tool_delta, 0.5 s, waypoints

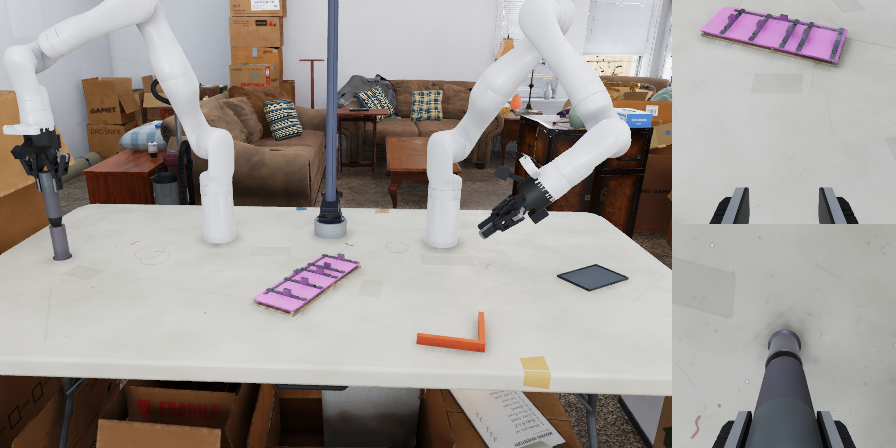R -752 373 1389, 1 100 1, -99 1 16, 38. L 347 413 1167, -72 68 13, 19 0 98, 40. Camera 585, 0 33 94, 100 0 0

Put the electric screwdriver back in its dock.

R500500504500500500520 L501500501500500500500
